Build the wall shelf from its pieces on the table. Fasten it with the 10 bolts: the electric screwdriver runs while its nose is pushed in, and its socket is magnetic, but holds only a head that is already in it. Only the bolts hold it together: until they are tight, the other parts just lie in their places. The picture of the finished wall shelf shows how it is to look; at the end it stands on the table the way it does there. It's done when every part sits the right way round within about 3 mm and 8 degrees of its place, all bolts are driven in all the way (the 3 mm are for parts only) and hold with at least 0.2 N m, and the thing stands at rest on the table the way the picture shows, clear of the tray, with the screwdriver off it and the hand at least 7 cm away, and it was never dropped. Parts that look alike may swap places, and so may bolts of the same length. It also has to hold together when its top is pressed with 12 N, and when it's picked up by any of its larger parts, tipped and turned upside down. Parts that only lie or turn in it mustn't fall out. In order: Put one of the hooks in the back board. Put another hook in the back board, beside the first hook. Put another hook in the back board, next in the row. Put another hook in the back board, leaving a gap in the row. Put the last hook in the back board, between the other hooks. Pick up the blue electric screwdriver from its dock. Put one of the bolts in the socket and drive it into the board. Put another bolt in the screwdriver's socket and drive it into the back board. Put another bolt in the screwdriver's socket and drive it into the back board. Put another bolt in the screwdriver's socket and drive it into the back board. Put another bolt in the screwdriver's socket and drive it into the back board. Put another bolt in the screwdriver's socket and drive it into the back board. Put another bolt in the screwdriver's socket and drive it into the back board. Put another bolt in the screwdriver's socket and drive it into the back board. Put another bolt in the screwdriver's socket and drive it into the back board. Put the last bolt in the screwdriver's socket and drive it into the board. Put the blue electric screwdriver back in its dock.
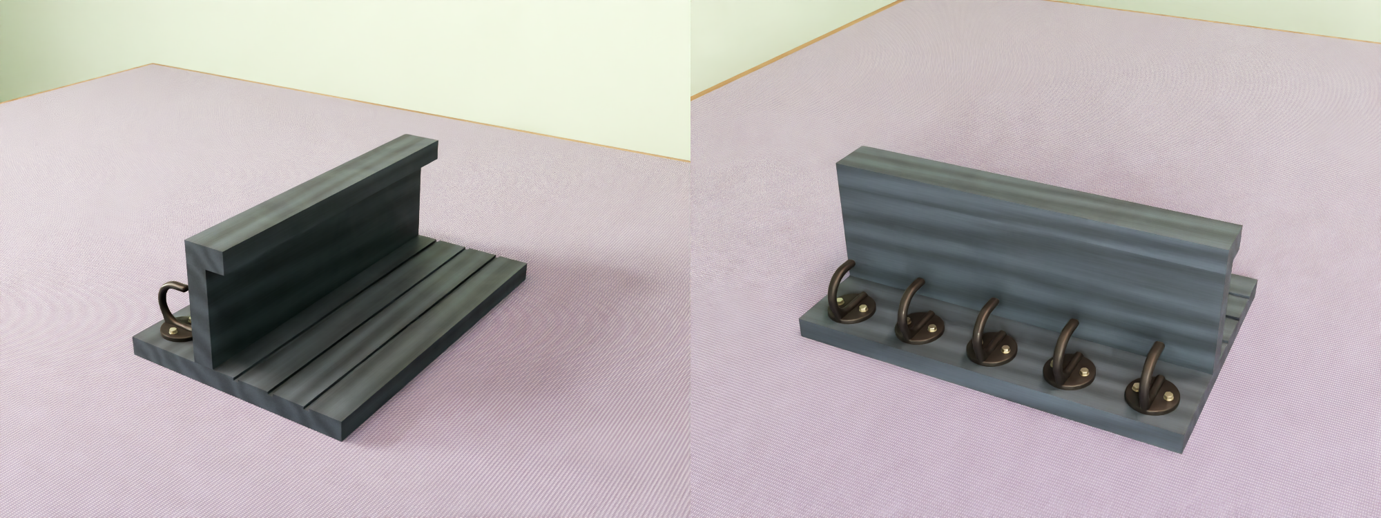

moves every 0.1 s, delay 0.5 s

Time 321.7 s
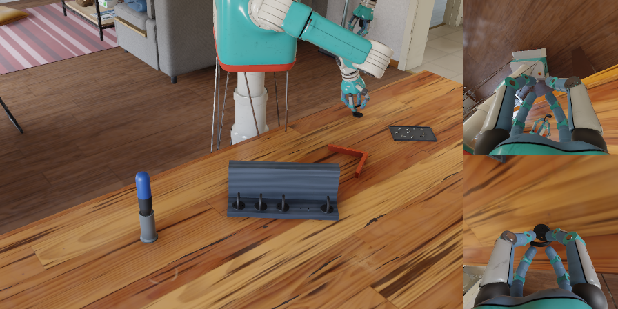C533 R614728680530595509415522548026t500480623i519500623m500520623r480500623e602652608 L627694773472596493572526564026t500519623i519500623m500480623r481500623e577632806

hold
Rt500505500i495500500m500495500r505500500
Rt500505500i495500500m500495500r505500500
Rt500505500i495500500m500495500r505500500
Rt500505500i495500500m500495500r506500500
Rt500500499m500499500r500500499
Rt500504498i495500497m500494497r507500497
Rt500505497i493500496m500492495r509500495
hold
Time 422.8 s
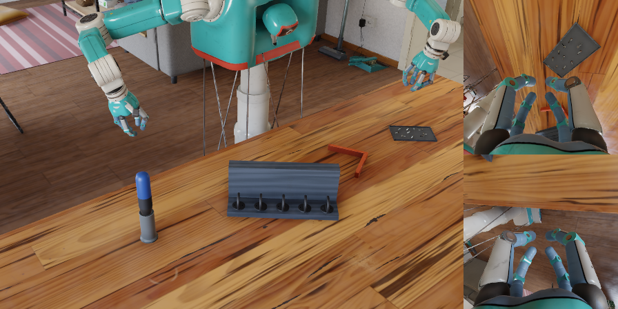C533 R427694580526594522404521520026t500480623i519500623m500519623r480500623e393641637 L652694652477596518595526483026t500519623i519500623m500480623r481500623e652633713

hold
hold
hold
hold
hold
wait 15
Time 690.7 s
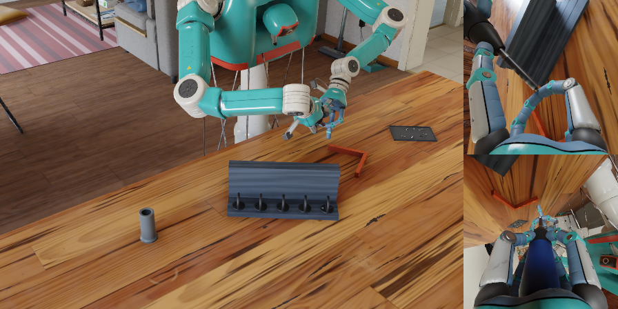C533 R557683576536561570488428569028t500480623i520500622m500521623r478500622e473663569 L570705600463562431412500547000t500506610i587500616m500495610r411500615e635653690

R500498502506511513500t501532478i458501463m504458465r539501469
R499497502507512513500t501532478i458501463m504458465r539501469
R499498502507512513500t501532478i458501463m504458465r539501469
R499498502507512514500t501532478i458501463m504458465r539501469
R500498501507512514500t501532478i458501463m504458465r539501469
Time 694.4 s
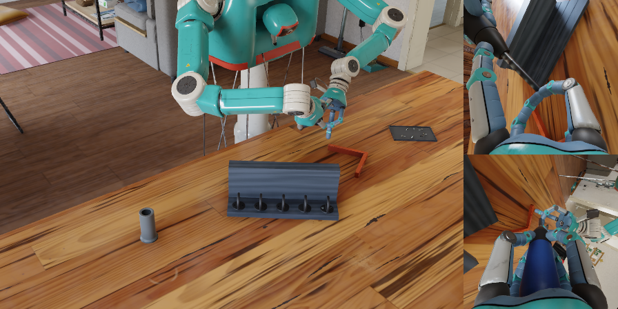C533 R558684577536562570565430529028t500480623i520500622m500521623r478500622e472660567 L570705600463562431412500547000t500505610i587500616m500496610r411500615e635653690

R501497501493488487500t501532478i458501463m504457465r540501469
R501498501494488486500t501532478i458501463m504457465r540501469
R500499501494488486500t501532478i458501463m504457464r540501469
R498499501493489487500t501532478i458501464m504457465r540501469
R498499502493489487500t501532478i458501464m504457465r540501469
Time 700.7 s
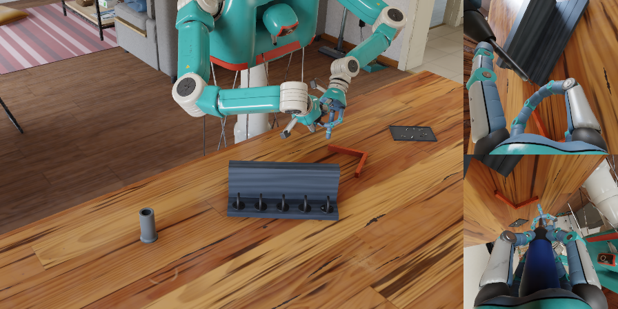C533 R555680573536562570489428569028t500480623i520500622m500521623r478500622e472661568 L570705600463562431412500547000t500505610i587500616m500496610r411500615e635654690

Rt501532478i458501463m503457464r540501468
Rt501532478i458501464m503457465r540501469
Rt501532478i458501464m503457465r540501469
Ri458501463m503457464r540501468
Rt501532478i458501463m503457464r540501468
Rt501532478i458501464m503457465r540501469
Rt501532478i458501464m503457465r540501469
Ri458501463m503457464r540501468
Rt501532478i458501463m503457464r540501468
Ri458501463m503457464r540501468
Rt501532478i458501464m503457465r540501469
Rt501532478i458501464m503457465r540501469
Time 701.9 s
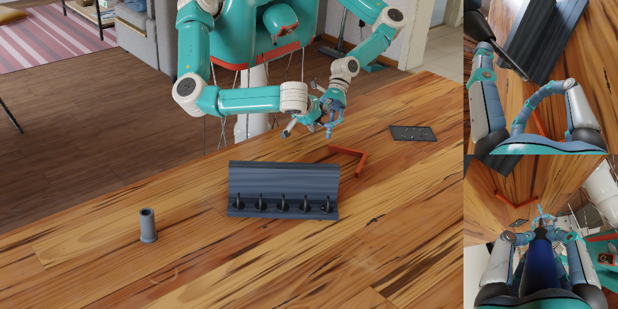C533 R555680573536562570489428569028t500480623i520500622m500521623r478500622e472661568 L570705600463562431412500547000t500505610i587500616m500496610r411500615e635654690

Ri458501463m503457464r540501468
Rt501532478i458501463m503457464r540501468
Ri458501463m503457464r540501468
Rt501532478i458501464m503457465r540501469
Rt501532478i458501464m503457465r540501469
Ri458501463m503457464r540501468
Rt501532478i458501463m503457464r540501468
Ri458501463m503457464r540501468
Rt501532478i458501464m503457465r540501469
Rt501532478i458501464m503457465r540501469
Ri458501463m503457464r540501468
Rt501532478i458501463m503457464r540501468
Ri458501463m503457464r540501468
Rt501532478i458501464m503457465r540501469
Rt501532478i458501464m503457465r540501469
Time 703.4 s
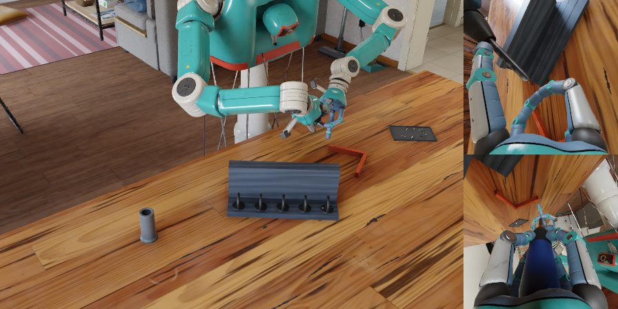C533 R555680573536562570489428569028t500480623i520500622m500521623r478500622e472661568 L570705600463562431412500547000t500505610i587500616m500496610r411500615e635654690

Ri458501463m503457464r540501468
Rt501532478i458501463m503457464r540501468
Ri458501463m503457464r540501468
Rt501532478i458501464m503457464r540501468
Rt501532478i458501464m503457464r540501468
Rt501532478i458501464m503457465r540501469
Ri458501463m503457464r540501468
Ri458501463m503457464r540501468
Ri458501463m503457464r540501468
Rt501532478i458501464m503457464r540501468
Rt501532478i458501464m503457464r540501468
Rt501532478i458501464m503457465r540501469
Ri458501463m503457464r540501468
Ri458501463m503457464r540501468
Rt501532478i458501464m503457464r540501468
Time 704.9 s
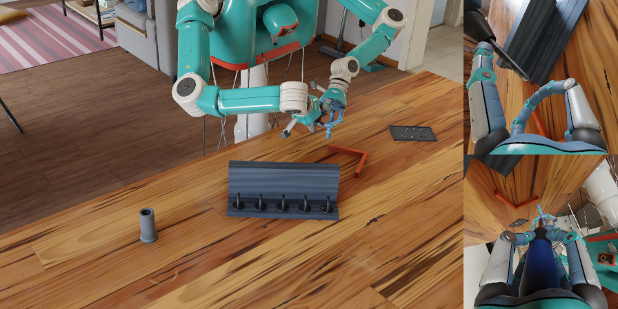C533 R555680573536562570489428569028t500480623i520500622m500521623r478500622e472661568 L570705600463562431412500547000t500505610i587500616m500496610r411500615e635654690

Rt501532478i458501464m503457464r540501468
Rt501532478i458501464m503457465r540501469
Ri458501463m503457464r540501468
Ri458501463m503457464r540501468
Rt501532478i458501464m503457464r540501468
Rt501532478i458501464m503457464r540501468
Ri458501463m503457464r540501468
Ri458501463m503457464r540501468
Rt501532478i458501464m503457464r540501468
Rt501532478i458501464m503457464r540501468
Rm503457464r540501468
Ri458501463m503457464r540501468
Ri458501463m503457464r540501468
Rt501532478i458501464m503457464r540501468
Rt501532478i458501464m503457464r540501468
Rm503457464r540501468
Ri458501463m503457464r540501468
Ri458501463m503457464r540501468
Rt501532478i458501464m503457464r540501468
Rt501532478i458501464m503457464r540501468
Rt501532478i458501464m503457464r540501468
Ri458501463m503457464r540501468
Ri458501463m503457464r540501468
Rt501532478i458501464m503457464r540501468
Rt501532478i458501464m503457464r540501468
Rt501532478i458501464m503457464r540501468
Ri458501463m503457464r540501468
Ri458501463m503457464r540501468
Rt501532478i458501464m503457464r540501468 Lr497500498
Rt501532478i458501464m503457464r540501468 Lt500501500i504500498m500498500r497500497
Rt501532478i458501464m503457464r540501468 Lt500505501i508500494m500494501r494500495
Ri458501463m503457464r540501468 Lt500506501i509500493m500493501
Ri458501463m503457464r540501468 Li506500495r495500496
Rt501532478i458501464m503457464r540501468
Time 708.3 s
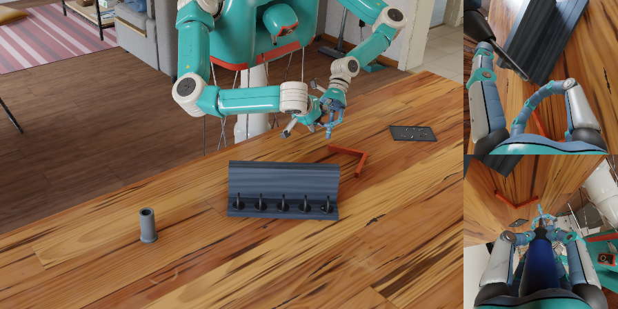C533 R555680573536562570489428569028t500480623i520500622m500521623r478500622e472661568 L570705600463562431412500547000t500505610i587500616m500496610r411500615e635654690

Rt501532478i458501464m503457464r540501468
Rt501532478i458501464m503457464r540501468
R498496498i458501463m503457464r540501468
R495492491i458501463m503457464r540501468e498492496
R491489484t501532478i458501464m503457464r540501468
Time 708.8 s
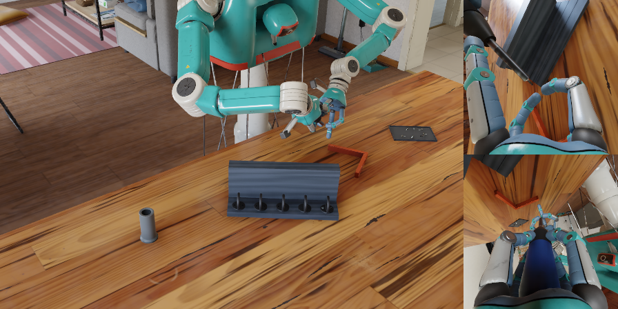C533 R555680573536562570489428569028t500480623i520500622m500521623r478500622e472661568 L570705600463562431412500547007t500511611i595500609m500490611r405500610e635654690

R488490478t501532478i458501464m503457464r540501468
R487491474497500501500t501532478i458501464m503457464r540501468 L501497503
R486490468491500504500t501532478i458501464m503457464r540501468 L505492508501499500500
R488487466483499507500m503457464r540501468 L512490515504495504500
R492481467475498511500t501532478i458501464m503457464r540501468 L521496519512487511500
R495477470471498514500t501532478i458501464m503457464r540501468e506460486 L529503521519480516500t500499499m500501499e514493519
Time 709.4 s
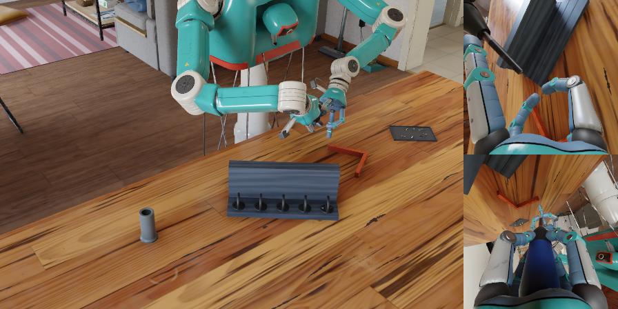C533 R553678569536562570489428569028t500480623i520500622m500521623r478500622e472659566 L570705600463562431412500547009t500512611i596500609m500489611r404500609e635653690

R496476470469498514500t501532478i458501464m503457464r540501468e505456487 L532506522522475519500t500494496i499500501m500508495r501500501
R495479472470498514500i458501463m503457464r540501468 L532508521523471520500t500489492i496500503m500515488r503500503
R495484475472498513500t501532478i458501464m503457464r540501468e507470494 L534508520523469519500t500486489i494500505m500520483r506500505
R497497480478499511500t501532478i458501464m503457464r540501468e504477496 L536508518522469517500t500491493i495500504m500514489r506500505
R498518488487499506500t501532478i458501464m503457464r540501468 L536508517521468516500t500494496i495500504m500511492r506500504e506497514
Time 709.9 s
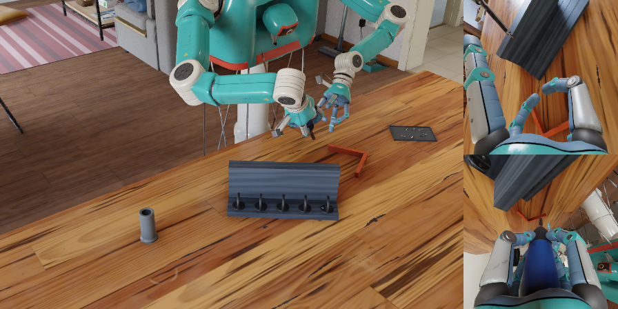C533 R547673551528580553494446584028t500480623i520500622m500521623r478500622e473647561 L575703605465566433408489538009t500512611i596500609m500489611r404500609e639652696

R499534496494499503500t501532478i458501464m503458465r540501468 L536507517521466515500t500504505i505500496m500495505r495500496
R500540500t501532478i458501464m503458465r540501468 L536508518520465513500t500504504r494500495
R501538502t501532478i458501464m503457464r540501468 L536510521520464512500r493500494
R501532504t501532478i458501464m503457464r540501468 L537510522519464510500
R501525505t501532478i458501464m503457464r540501468 L536510523518463509500
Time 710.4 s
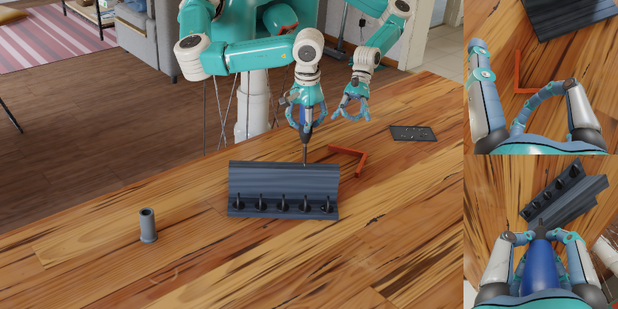C533 R545667536503600505499495600028t500480623i520500622m500521623r478500622e476629556 L594709617472580447416453474000t500505607i591500613m500496606r409500613e644651706

R501519505t501532478i458501464m503458465r540501468 L534508522517462507500
R502513505t501532478i458501464m503458465r540501468 L533507521516462505500
R501506503t501532478i458501464m503457464r540501468 L534507521515461504500
Rt501532478i458501464m503457464r540501468 L534507521514460502500
Rt501532478i458501464m503457465r540501468 L534506521514460501500
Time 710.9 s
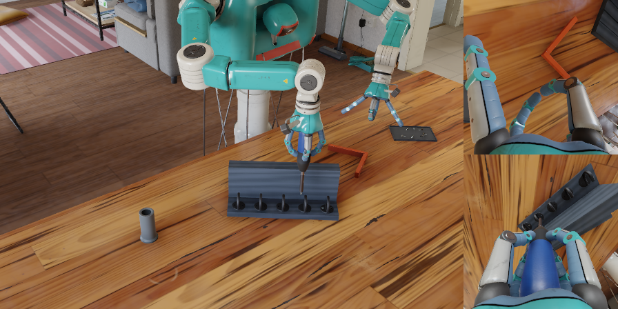C533 R545688535500600500498500600028t500480623i520500622m500521623r478500622e476637558 L615715627480591464468460414004t500509611i596500609m500491611r405500610e646650714

Rt501532478i458501464m503458465r540501468 L534508521513460500500
Rt501532478i458501464m503458465r540501468 L533509520511463498500
Rt501532478i458501464m503457464r540501468 L529511517509470497500
R499497501t501532478i458501464m503457464r540501468 L521516512506480497500
Rt501532478i458501464m503458465r540501468 L513521508503490498500
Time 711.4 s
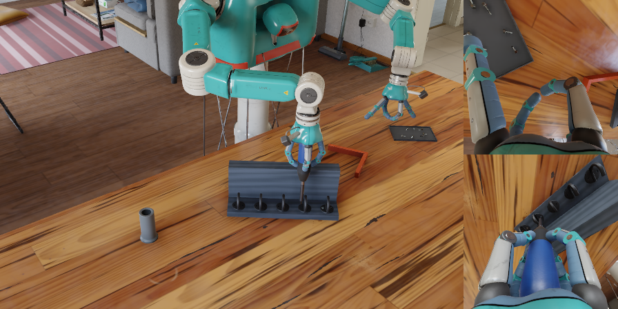C533 R546695536500600500498500600028t500480623i520500622m500521623r478500622e477640559 L635720639491598482541487410004t500509611i596500609m500491611r406500610e647650718

Rt501532478i458501464m503458465r540501468 L508520505
Rt501532478i458501464m503457465r540501468 L505515504
Rt501532478i458501464m503457464r540501468 L501507502
Rt501532478i458501464m503457464r540501468
Rt501532478i458501464m503458465r540501468
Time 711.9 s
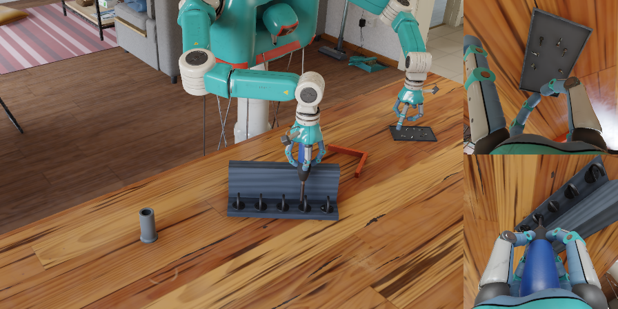C533 R546695536500600500498500600028t500480623i520500622m500521623r478500622e477640559 L652727649500600498586500449004t500509611i596500609m500491611r406500610e647652718

Rt501532478i458501464m503458465r540501468
Rt501532478i458501464m503457465r540501468
Rt501532478i458501464m503457464r540501468
Rt501532478i458501464m503457464r540501468
Rt501532478i458501464m503458465r540501468
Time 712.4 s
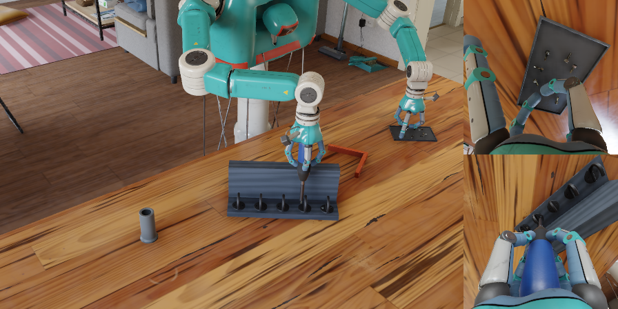C533 R546695536500600500498500600028t500480623i520500622m500521623r478500622e477640559 L654734650500600499587499451004t500509611i596500609m500491611r406500610e645655717

Rt501532478i458501464m503458465r540501468
Rt501532478i458501464m503457465r540501468
Rt501532478i458501464m503457464r540501468
Rt501532478i458501464m503457464r540501468
Rt501532478i458501464m503458465r540501468
Rt501532478i458501464m503458465r540501468
Rt501532478i458501464m503457464r540501468
Rt501532478i458501464m503457464r540501468
Rt501532478i458501464m503457465r540501468
Rt501532478i458501464m503458465r540501468
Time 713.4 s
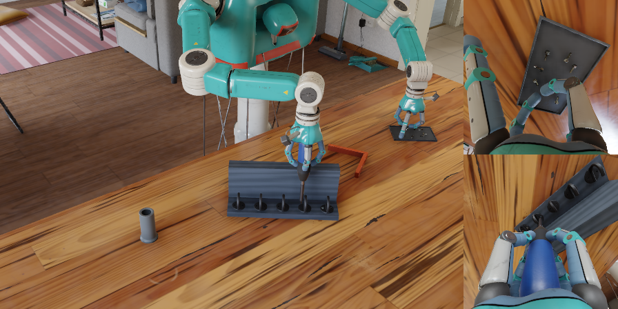C533 R546695536500600500498500600028t500480623i520500622m500521623r478500622e477640559 L654734650500600499587499451004t500509611i596500609m500491611r406500610e645655717

Rt501532478i458501464m503458465r540501468
Rt501532478i458501464m503457464r540501468
Rt501532478i458501464m503457464r540501468
Rt501532478i458501464m503457465r540501468
Rt501532478i458501464m503458465r540501468
Rt501532478i458501464m503458465r540501468
Rt501532478i458501464m503457464r540501468
Rt501532478i458501464m503457464r540501468
Rt501532478i458501464m503457465r540501468
Rt501532478i458501464m503458465r540501468
Rt501532478i458501464m503458465r540501468
Rt501532478i458501464m503457464r540501468
Rt501532478i458501464m503457464r540501468
Rt501532478i458501464m503457464r540501468
Rt501532478i458501464m503458465r540501468
Rt501532478i458501464m503458465r540501468
R499499501t501532478i458501464m503457464r540501468
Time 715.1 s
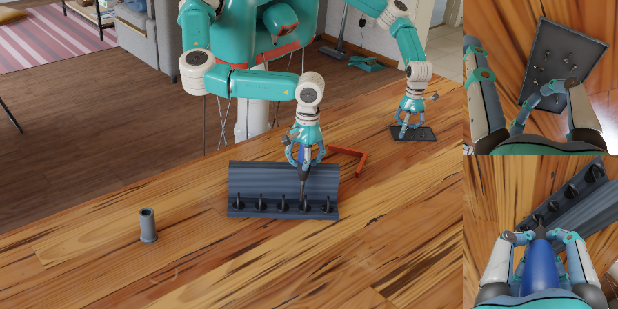C533 R546695536500600500498500600028t500480623i520500622m500521623r478500622e477640559 L654734650500600499587499451004t500509611i596500609m500491611r406500610e645655717

R499501501t501532478i458501464m503457464r540501468
R499502501t501532478i458501464m503457464r540501468
R499502501t501532478i458501464m503458465r540501468
R499502501t501532478i458501464m503458465r540501468
R499501501t501532478i458501464m503457464r540501468
R499501501t501532478i458501464m503457464r540501468
R499501501t501532478i458501464m503457464r540501468
R499501501t501532478i458501464m503458465r540501468
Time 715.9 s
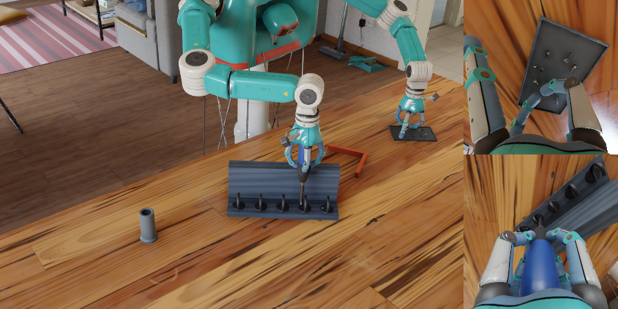C533 R546696536500600500498500600028t500480623i520500622m500521623r478500622e477641559 L654734650500600499587499451004t500509611i596500609m500491611r406500610e645655717

R499501500t501532478i458501464m503458465r540501468
R499503501t501532478i458501464m503458465r540501468
R499504501t501532478i458501464m503458465r540501468
R499498500t501532478i458501464m503458465r540501468
Rt501532478i458501464m503458465r540501468
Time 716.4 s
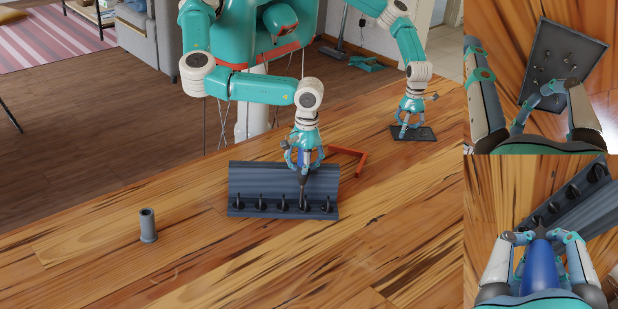C533 R546698536500600500498500600028t500480623i520500622m500521623r478500622e477642559 L654734650500600499587499451004t500509611i596500609m500491611r406500610e645655717

R500495501t501532478i458501464m503457464r540501468
Rt501532478i458501464m503457464r540501468
Rt501532478i458501464m503458464r540501468
Rt501532478i458501464m503458465r540501468
Rt501532478i458501464m503458465r540501468
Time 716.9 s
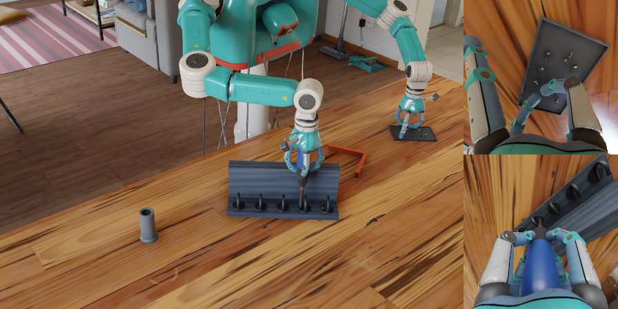C533 R545700536500600500498500600028t500480623i520500622m500521623r478500622e477642559 L654734650500600499587499451004t500509611i596500609m500491611r406500610e645655717

Rt501532478i458501464m503457464r540501468
Rt501532478i458501464m503457464r540501468
Rt501532478i458501464m503457464r540501468
R500498500t501532478i458501464m503458465r540501468
R500499500t501532478i458501464m503458465r540501468
R500501501t501532478i458501464m503457464r540501468
R499501502t501532478i458501464m503457464r540501468
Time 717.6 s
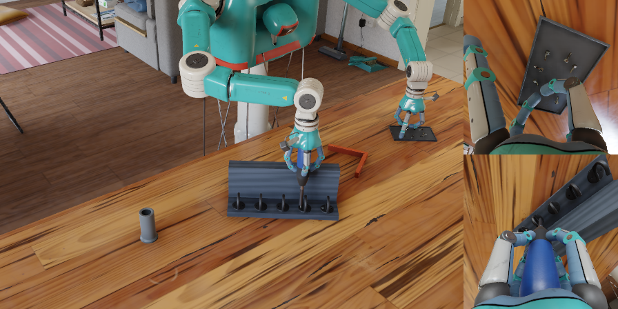C533 R545699536500600500498500600028t500480623i520500622m500521623r478500622e477642559 L654734650500600499587499451004t500509611i596500609m500491611r406500610e645655717

R499501502499501499500t501532478i458501464m503458465r540501468
R499501501t501532478i458501464m503458465r540501468
R499502501500500500500t501532478i458501465m503458465r540501468
R499503501t501532478i458501465m503458465r540501468
R499503501t501532478i458501465m503458465r540501468
R499503501t501532478i458501465m503458465r540501468
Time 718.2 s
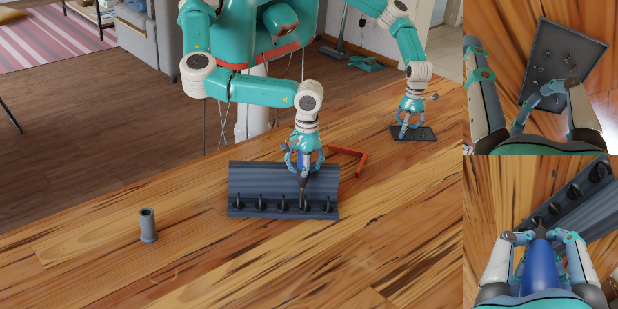C533 R546700536501600500498500600028t500480623i520500622m500521623r478500622e477643559 L654734650500600499587499451004t500509611i596500609m500491611r406500610e645655717

R499503501t501532478i458501465m503458465r540501468
R499504501t501532478i458501465m503458465r540501468
R499505501t501532478i458501465m503458465r540501468
Rt501532478i458501465m503458465r540501468
R499504501t501532478i458501465m503458465r540501468
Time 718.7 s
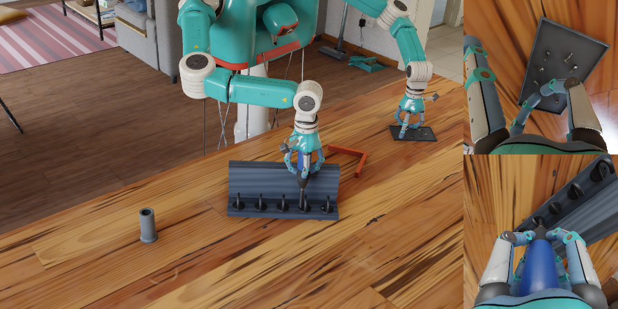C533 R546701536501600499498501600028t500480623i520500622m500521623r478500622e477643560 L654734650500600499587499451004t500509611i596500609m500491611r406500610e645655717

R499505501t501532478i458501465m503458465r540501468
Rt501532478i458501465m503458465r540501468
R499505501t501532478i458501465m503458465r540501468
Rt501532478i458501465m503458465r540501468
Rt501532478i459501465m503458465r540501468
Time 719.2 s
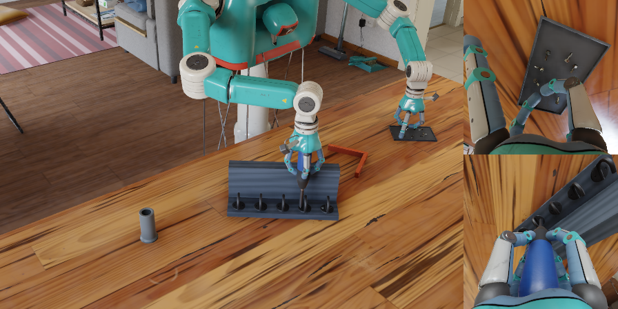C533 R546701536501600499498501600028t500480623i520500622m500521623r478500622e477644560 L654734650500600499587499451004t500509611i596500609m500491611r406500610e645655717

Rt501532478i458501465m503458465r540501468
Rt501532478i459501465m503458465r540501468
Rt501532478i459501465m503458465r540501468
Rt501532478i459501465m503458465r540501468
Rt501532478i459501466m503458465r540501468
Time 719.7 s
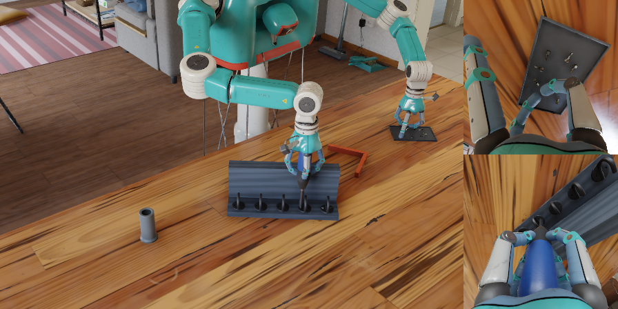C533 R546702536501600499498501600028t500480623i520500622m500521623r478500622e477644560 L654734650500600499587499451004t500509611i596500609m500491611r406500610e645655717

Rt501532478i459501466m503458465r540501468
Rt501532478i459501465m503458465r540501468
Rt501532478i459501465m503458465r540501468
Rt501532478i459501465m503458465r540501468
Rt501532478i459501466m503458465r540501468
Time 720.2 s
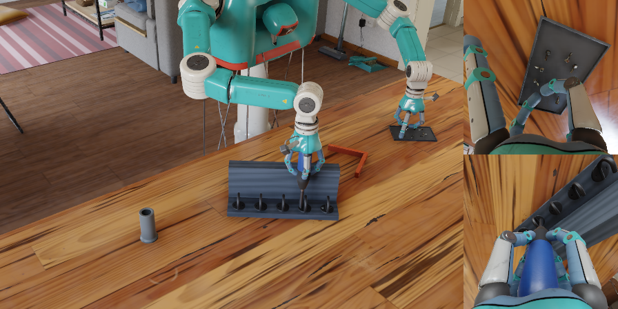C533 R546702536501600499498501600028t500480623i520500622m500521623r478500622e477644560 L654734650500600499587499451004t500509611i596500609m500491611r406500610e645655717

Rt501532478i459501466m503458465r540501468
Rt501532478i459501465m503458465r540501468
Rt501532478i459501465m503458465r540501468
Rt501532478i459501465m503458465r540501468
Rt501532478i459501465m503458465r540501467
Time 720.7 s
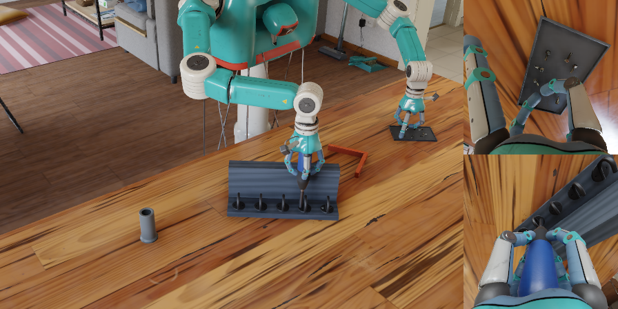C533 R546702536501600499498501600028t500480623i520500622m500521623r478500622e477644560 L654734650500600499587499451004t500509611i596500609m500491611r406500610e645655717

Rt501532478i459501465m503458465r540501467
Rt501532478i459501466m503458465r540501468
Rt501532478i459501466m503458465r540501468
Rt501532478i459501465m503458465r540501468
Rt501532478i459501465m503458465r540501468
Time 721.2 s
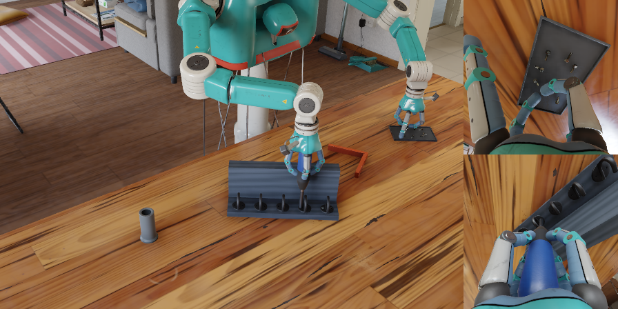C533 R546702536501600499498501600028t500480623i520500622m500521623r478500622e477644560 L654734650500600499587499451004t500509611i596500609m500491611r406500610e645655717

Rt501532478i459501465m503458465r540501467
Rt501532478i459501466m503458465r540501468
Rt501532478i459501466m503458465r540501468
Rt501532478i459501465m503458465r540501467
Rt501532478i459501465m503458465r540501467
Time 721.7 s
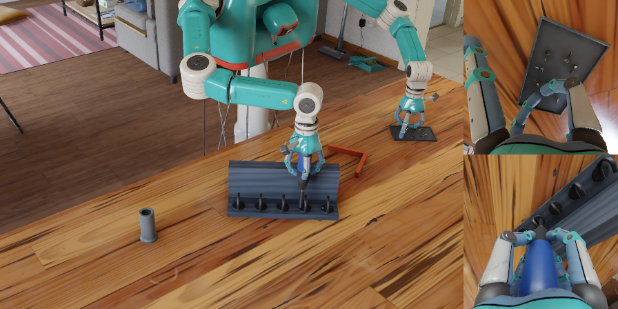C533 R546702536501600499498501600028t500480623i520500622m500521623r478500622e477644560 L654734650500600499587499451004t500509611i596500609m500491611r406500610e645655717

Rt501532478i459501465m503458465r540501467
Rt501532478i459501466m503458465r540501468
Rt501532478i459501466m503458465r540501468
Rt501532478i459501465m503458465r540501467
Rt501532478i459501465m503458465r540501467
Rt501532478i459501465m503458465r540501467
Rt501532478i459501466m503458465r540501467
Rt501532478i459501466m503458465r540501467
Ri459501465m503458465r540501467
Rt501532478i459501465m503458465r540501467
Rt501532478i459501466m503458465r540501467
Rt501532478i459501466m503458465r540501467
Rt501532478i459501466m503458465r540501467
Rt501532478i459501465m503458465r540501467 L500499500500504500500
Ri459501465m503458465r540501467 L500501501500512500500
Rt501532478i459501466m503458465r540501467 L500503502500519500500
Rt501532478i459501466m503458465r540501467 L501503503500522500500
Rt501532478i459501466m503458465r540501467 L501503503500520500500
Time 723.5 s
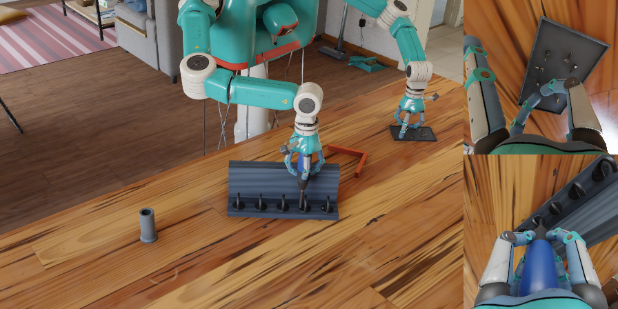C533 R546702536501600499498501600028t500480623i520500622m500521623r478500622e477644560 L654734650500600499587499451004t500509611i596500609m500491611r406500610e645655717

Ri459501465m503458465r540501467 L501503502500513500500
Rt501532478i459501466m503458465r540501467 L500502501499507500500
Rt501532478i459501466m503458465r540501467 L499502500
Rt501532478i459501466m503458465r540501467 L500502501500501500500
Rt501532478i459501466m503458465r540501467 L500502500
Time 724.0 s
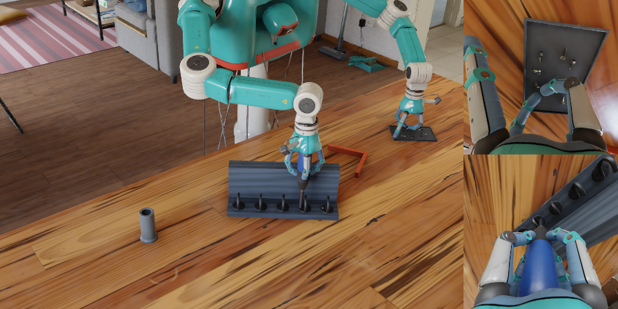C533 R546702536501600499498501600028t500480623i520500622m500521623r478500622e477644560 L654736651500600499572499431004t500509611i596500609m500491611r406500610e645654717

Rt501532478i459501466m503458465r540501467 L500501500
Rt501532478i459501466m503458465r540501467 L499501500
R500498500t501532478i459501466m503458465r540501467 L499499500
Rt501532478i459501466m503458465r540501467
Rt501532478i459501466m503458465r540501467
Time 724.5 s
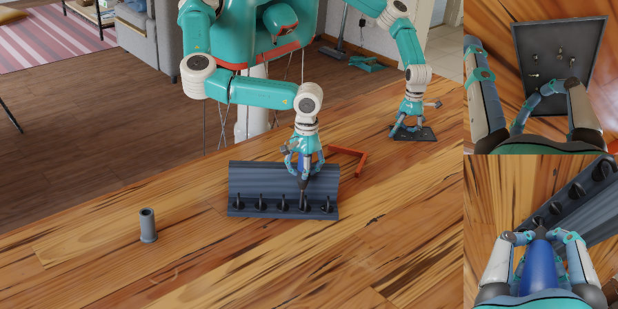C533 R546702536501600499498501600028t500480623i520500622m500521623r478500622e477644560 L655738652500600499562499421004t500509611i596500609m500491611r406500610e645655717

Rt501532478i459501466m503458465r540501467
Rt501532478i459501466m503458465r540501467
Rt501532478i459501466m503458465r540501467
Rt501532478i459501466m503458465r540501467
Rt501532478i459501466m503458465r540501467
